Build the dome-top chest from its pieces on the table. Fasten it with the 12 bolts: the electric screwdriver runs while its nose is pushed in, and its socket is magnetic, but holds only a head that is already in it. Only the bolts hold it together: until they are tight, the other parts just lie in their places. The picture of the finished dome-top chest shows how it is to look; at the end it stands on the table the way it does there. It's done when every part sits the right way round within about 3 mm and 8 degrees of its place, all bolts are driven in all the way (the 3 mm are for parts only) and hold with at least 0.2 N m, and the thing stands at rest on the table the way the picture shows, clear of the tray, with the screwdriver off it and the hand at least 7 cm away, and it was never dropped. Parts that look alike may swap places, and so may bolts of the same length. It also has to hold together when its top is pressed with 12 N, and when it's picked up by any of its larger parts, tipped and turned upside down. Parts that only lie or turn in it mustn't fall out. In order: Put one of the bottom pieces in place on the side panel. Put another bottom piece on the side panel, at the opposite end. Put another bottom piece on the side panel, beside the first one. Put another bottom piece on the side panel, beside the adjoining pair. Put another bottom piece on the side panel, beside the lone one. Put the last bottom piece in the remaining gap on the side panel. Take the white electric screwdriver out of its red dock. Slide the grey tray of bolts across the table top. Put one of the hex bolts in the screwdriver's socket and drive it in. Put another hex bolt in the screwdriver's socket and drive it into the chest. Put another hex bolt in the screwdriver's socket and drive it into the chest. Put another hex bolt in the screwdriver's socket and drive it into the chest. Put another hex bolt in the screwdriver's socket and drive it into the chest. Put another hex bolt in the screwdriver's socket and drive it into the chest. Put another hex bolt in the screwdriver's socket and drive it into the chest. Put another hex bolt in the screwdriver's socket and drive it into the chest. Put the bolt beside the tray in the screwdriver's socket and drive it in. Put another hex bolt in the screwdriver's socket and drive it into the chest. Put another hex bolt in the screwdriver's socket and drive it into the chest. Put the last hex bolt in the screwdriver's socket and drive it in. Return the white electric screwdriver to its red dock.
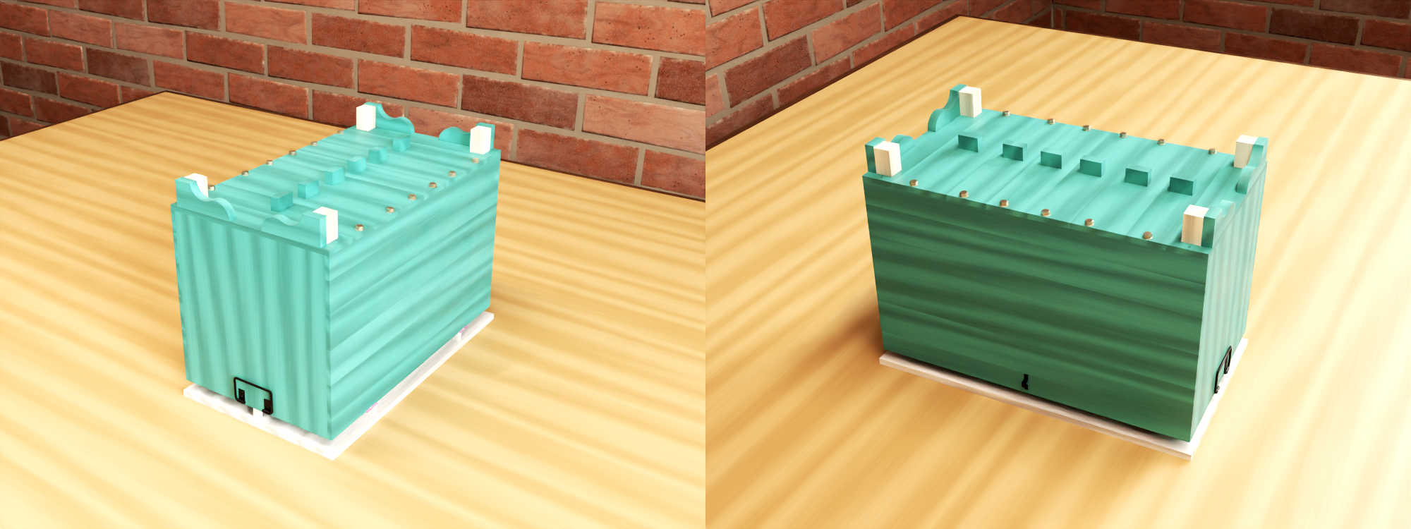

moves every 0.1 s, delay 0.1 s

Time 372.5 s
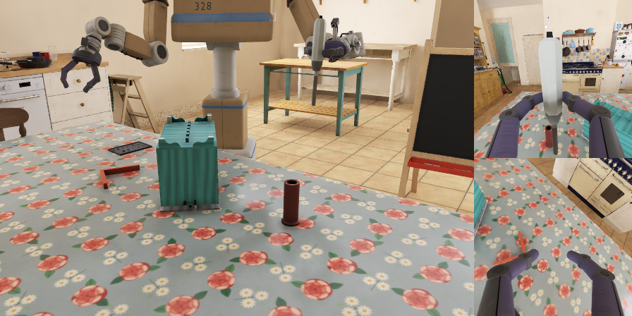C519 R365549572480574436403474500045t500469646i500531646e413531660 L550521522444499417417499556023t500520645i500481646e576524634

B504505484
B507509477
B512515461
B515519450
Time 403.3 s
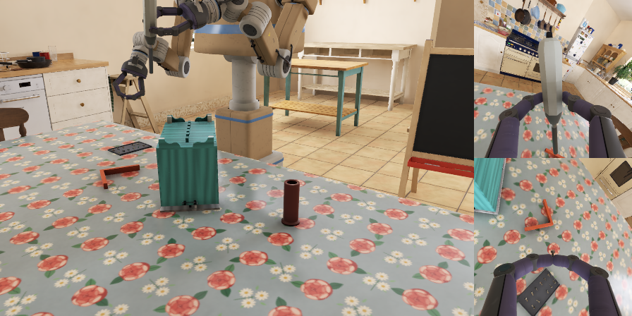C519 R398563595473581448406466496000t500493630i500506630e433546682 L444502508415520451449448569023t500520645i500481646e528531571

R514468462489500506500 L474497527511497502500
R514469461489500505500 L475500528510496502500e490501512
R514469462490500505500 L475503529510496502500t500475488
R515469464491500504500i500492495 L477506530509496502500
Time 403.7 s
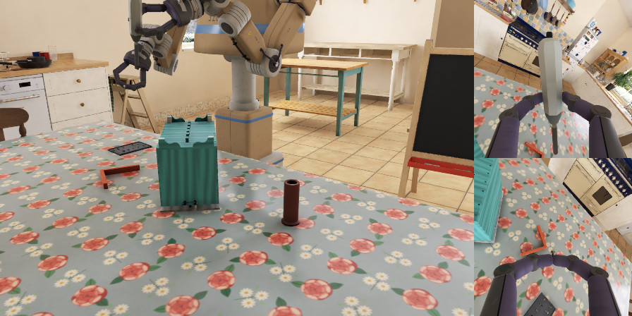C519 R403551579466570437409459503000t500493630i500506630e423541675 L433502519417525451447437557023t500520645i500480646e520531577

R514472469492499504500 L479510530509496501500e502501499
R511478478494499502500 L483513528508496501500
R509484486496499501500 L487514526507497501500e500502505
R505492494498500501500 L492512521504498501500
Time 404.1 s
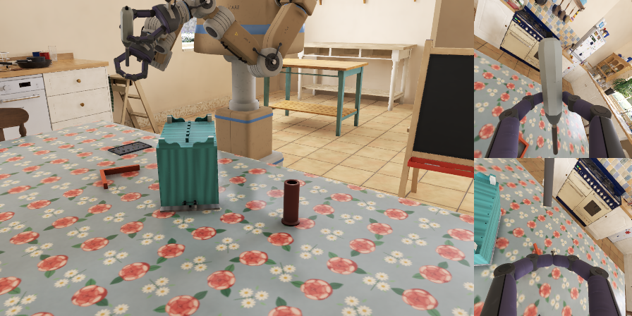C519 R408541566464562431411455507000t500493630i500506630e418534664 L424508531419530450446429545023t500520645i500480646e521533579

L495509516502499501500
L499504508
L500500503
hold
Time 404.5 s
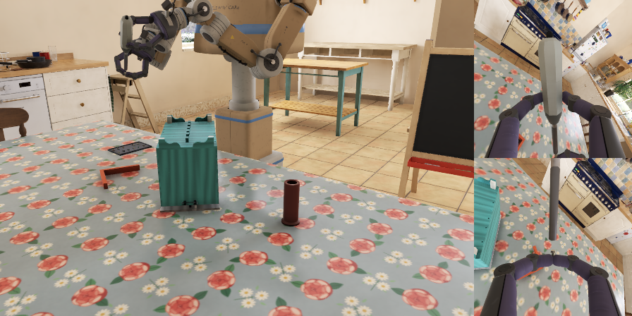C519 R408540565463561430411455507000t500493630i500506630e417533663 L422511535419531450446428543023t500520645i500480646e522534580

hold
hold
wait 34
L500499503
L500500505
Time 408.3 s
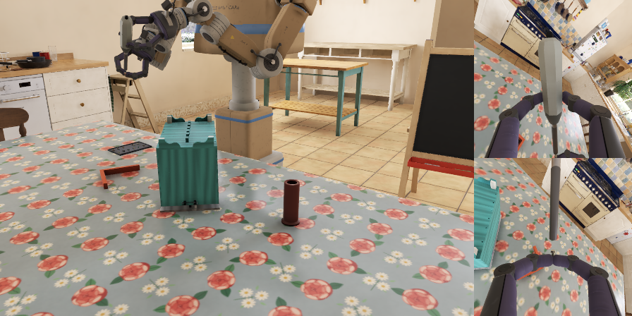C519 R408540566463561430411455507000t500493630i500506630e417533663 L422511535419531450446428543023t500520645i500480646e522533580

L499501506
L499502506
L499501504
R501497501 L499501504
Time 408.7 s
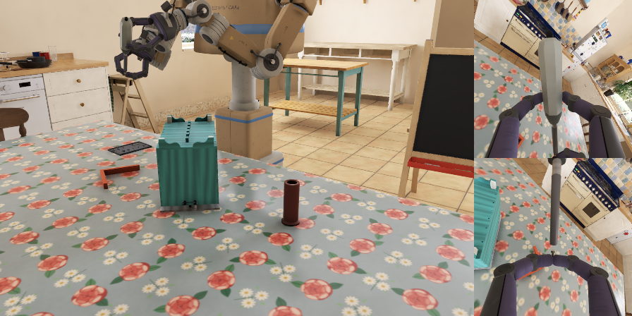C519 R408540566463561430411455507000t500493630i500506630e417533663 L422512537419530450446428543023t500520645i500480646e522534580

hold
hold
hold
hold
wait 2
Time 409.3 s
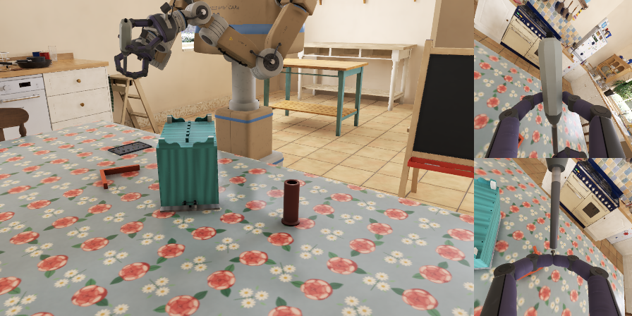C519 R408540565463561430411455507000t500493630i500506630e417533663 L421513537419531450446428543023t500520645i500481646e522534580

hold
hold
hold
hold
Li500540477
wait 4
L501498502
L501499503
L501500504
L500500504
L500500504
L500500504
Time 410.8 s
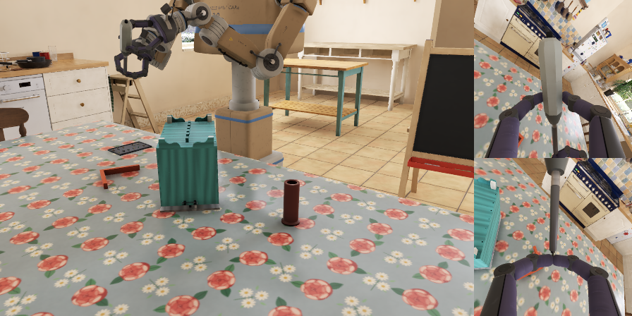C519 R408540565463561430411455507000t500493630i500506630e417533663 L421514538419531450446428543023t500520645i500481646e523534580

L500501504
R502498501 L500500504
Rt500504498
hold
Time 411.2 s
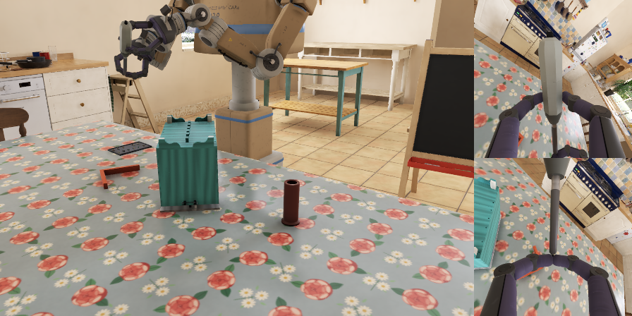C519 R408540566463561430411455507000t500493630i500506630e417533663 L420514539419530450446428543023t500520645i500480646e523534580

hold
L501499502
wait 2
Le488504525
hold
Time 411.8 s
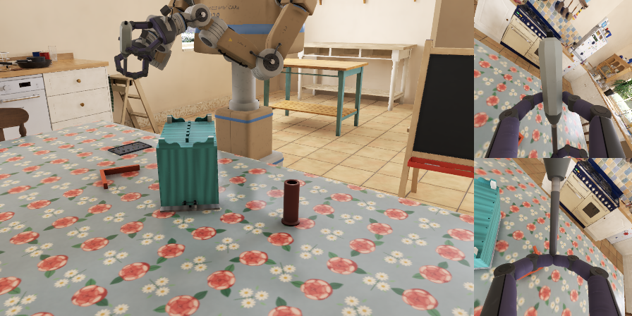C519 R408540566463561430411455507000t500493630i500506631e417533663 L420515539419530450446428544023t500520645i500481646e521535583

hold
R501499501
hold
hold
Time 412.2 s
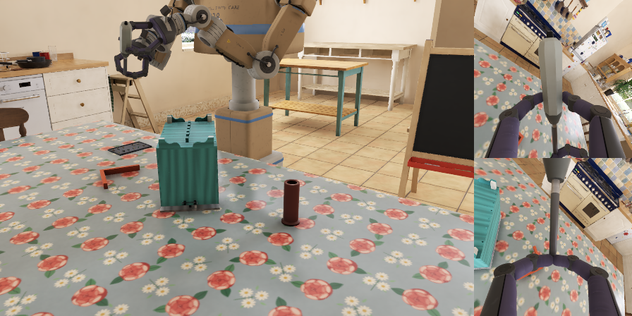C519 R408540566463561430411455507000t500493630i500506631e417533663 L420515539419531450446428544023t500520645i500481646e520535586

hold
hold
hold
hold
hold
Lt500475489
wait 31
Rt500502499i500496498
Rt500499500i500501500
Rt500497500i500503500
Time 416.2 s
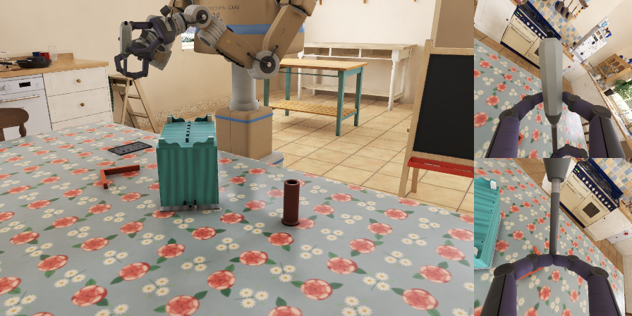C519 R408540566463561430411455507000t500493630i500506631e417533663 L420515539419531450446428543023t500520645i500481646e520535586

Rt500495500i500505500
Rt500496500
Ri500504500
hold
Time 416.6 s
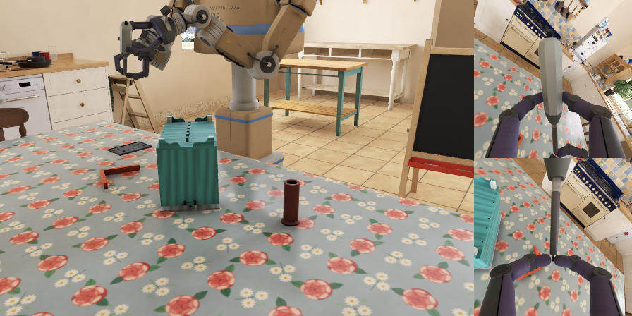C519 R408540566463561430411455507005t500488630i500510631e417533663 L420515539419530450446428543023t500520645i500481646e520535586

hold
R500503506502500499500 L503495498499501500500
R497510513504499498500 L506490493497502501500
R493519523508499497500 L512489491493505503500
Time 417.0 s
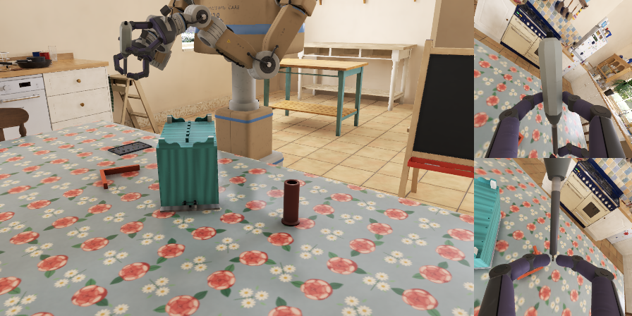C519 R408541567464563431411455506008t500488630i500512631e419535665 L421514538419530450446428544023t500520645i500481646e520535586

R488527531511499496500 L520492494488509506500
R485533538512498496500 L527497498484512507500
R485535539512498495500 L531501503482513507500
R484536539512499495500 L534504505481513506500e546513490
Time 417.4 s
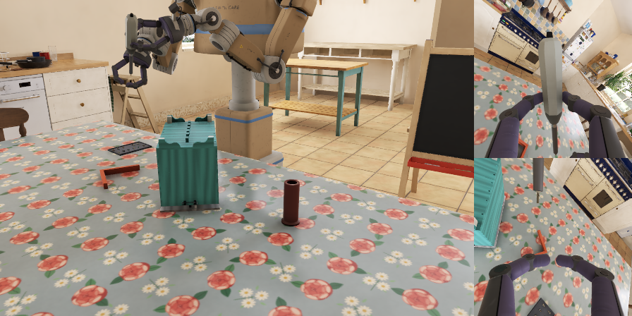C519 R403553580470574440408460497008t500488630i500512631e428542674 L429512536411516457458434563023t500520645i500481646e531542590

R484536537513499495500 L535505507482512505500
R484536537513498496500 L536506508482512504500
R483535538512498496500 L537507509482512504500
R483535538512499495500 L536508510483511503500
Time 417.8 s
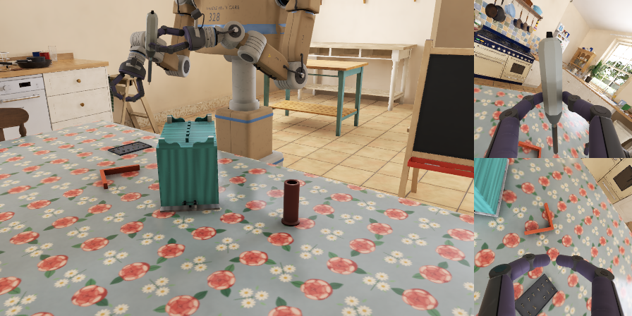C519 R396569595477585453406468488008t500488630i500512631e437545678 L443514539405501470473451583023t500520645i500481646e551545586

R483537538512499495500 L536508511484510501500
R484539537512498495500 L535509511485510500500
R486538537512498495500 L535509511486510499500
R486537535512498495500 L534509510487510498500
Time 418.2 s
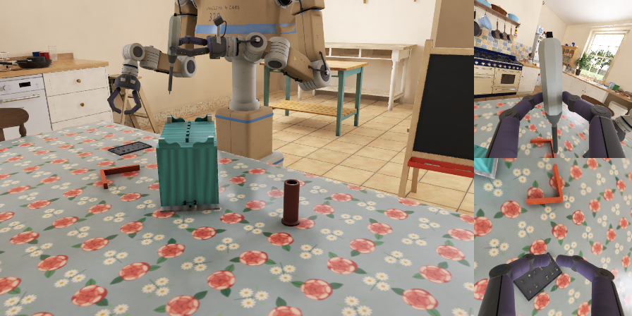C519 R389585610484593467404477481008t500488630i500512631e440546680 L457518544401495484486471595023t500520645i500481646e569543585

R484540536512498495500 L534510511488510497500
R484542535513498495500 L533511511488511496500
R485542534513498494500 L532512511489511496500i500539477
R486539529512498494500 L530514510490511495500
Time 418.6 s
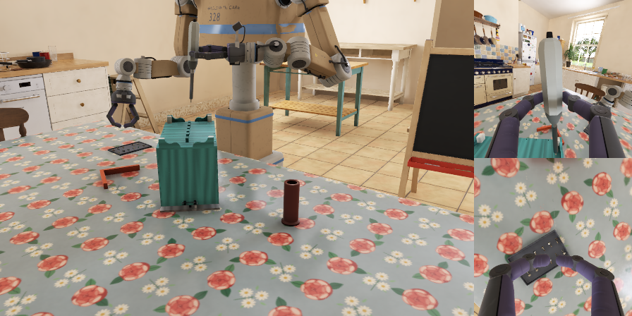C519 R383602625492598484404489475008t500488630i500512631e435545680 L470523549400499499499488599023t500520645i500481646e584537582

R489537523511498494500 L528517509490512494500
R493532515509498496500 L520519506492511495500i500539478
R497523508505499498500 L510520503t500474488
R499514503 L503515502
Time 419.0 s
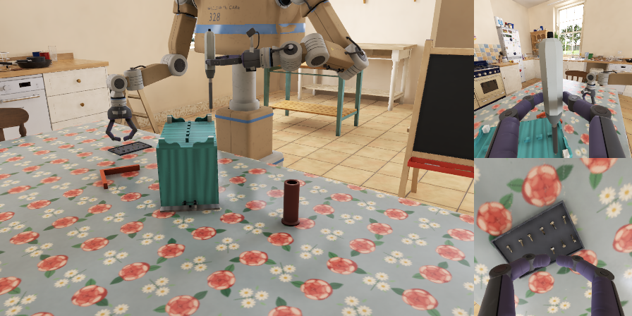C519 R379617633500600498404500472008t500488630i500512631e428543677 L480531552401507514513498599023t500520645i500481646e591532579

R500505502 L501506502
L500500502499500500500
hold
hold
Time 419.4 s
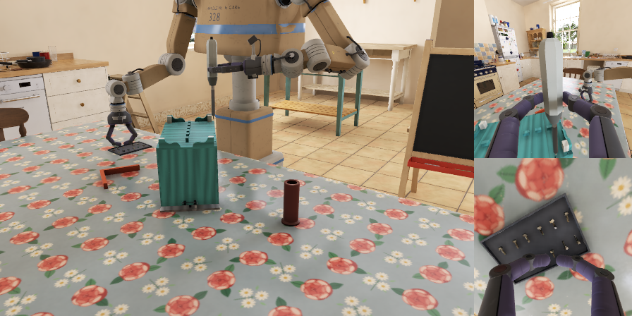C519 R379619633500600499404500472008t500488630i500512631e428543677 L480534552401507514514499599023t500520645i500481646e591532580

hold
hold
hold
hold
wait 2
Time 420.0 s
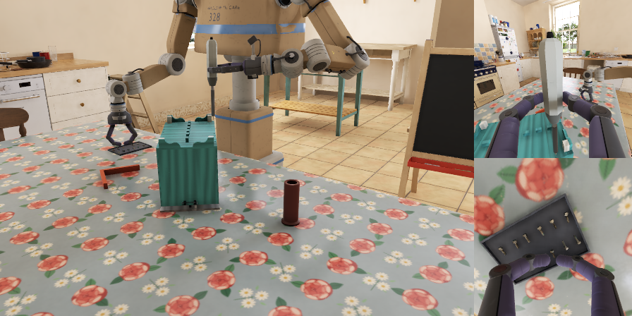C519 R379619633500600499404500472008t500488630i500512631e428543677 L480535552401507514514499599023t500520645i500481646e591532580

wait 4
L500500502
L500503502
L499504502
L499503501
